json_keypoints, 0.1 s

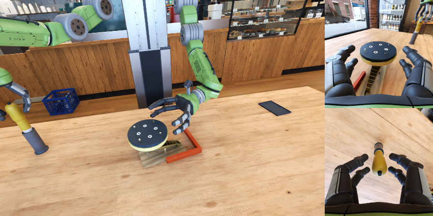R 470 -507 192, -1 1 -100, -51 86 1, 47, tips 18 -31 147, 18 32 147, -18 31 147, -18 -31 146. L 556 -11 134, 49 -86 -11, -87 -50 0, 110, tips 19 63 147, 18 -63 147, -18 -62 147, -18 62 147. Base. Camera 971 -53 437, -84 8 -53, 14 99 -7
{"right": {"points": [472.0, -507.7, 311.6, 487.2, -535.8, 191.2, 453.3, -477.9, 192.1], "thumb": [18.2, -31.5, 146.9], "index": [18.4, 31.6, 146.5], "middle": [-18.4, 31.3, 146.6], "ring": [-18.4, -31.2, 146.5]}, "left": {"points": [496.5, 92.8, 146.7, 499.7, -42.9, 133.5, 612.1, 21.5, 133.9], "thumb": [18.5, 62.8, 146.7], "index": [18.4, -62.7, 146.8], "middle": [-18.4, -62.4, 147.1], "ring": [-18.4, 62.4, 146.8]}, "base": [0.0, 0.0, 0.000]}

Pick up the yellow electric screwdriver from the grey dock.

{"right": {"points": [471.7, -507.8, 302.5, 487.7, -536.7, 182.2, 453.3, -478.3, 182.7], "thumb": [18.2, -31.8, 147.0], "index": [18.4, 32.1, 146.6], "middle": [-18.4, 31.9, 146.7], "ring": [-18.4, -31.8, 146.5]}, "left": {"points": [496.7, 92.6, 146.6, 499.8, -43.0, 133.4, 612.2, 21.3, 133.7], "thumb": [18.5, 62.9, 146.7], "index": [18.4, -63.3, 146.9], "middle": [-18.4, -62.8, 147.0], "ring": [-18.4, 62.8, 146.7]}, "base": [0.0, -0.1, 0.000]}
